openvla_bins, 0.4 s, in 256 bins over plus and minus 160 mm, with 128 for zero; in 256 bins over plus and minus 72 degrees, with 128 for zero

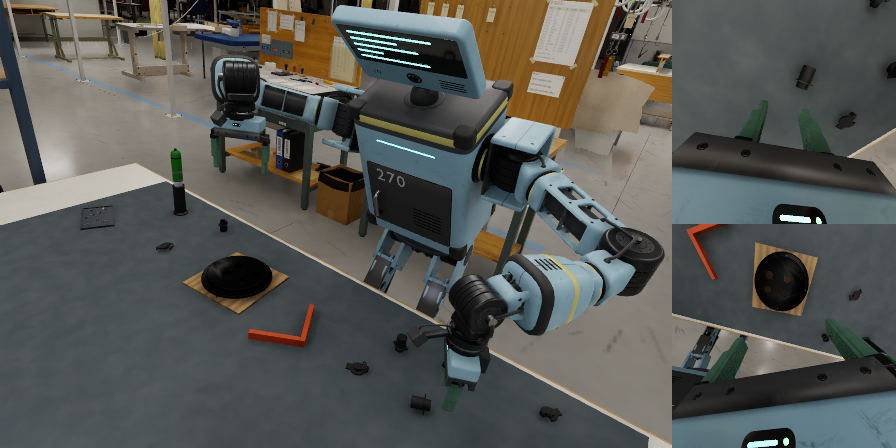R -236 -146 1037, -10 88 47, -99 -15 8, 110. L 206 309 771, -9 88 47, 20 -45 87, 44. Base. Camera 1466, 10 -88 -47

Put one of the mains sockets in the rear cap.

128 128 128 128 128 128 255 123 123 134 128 128 128 102 128 128 128
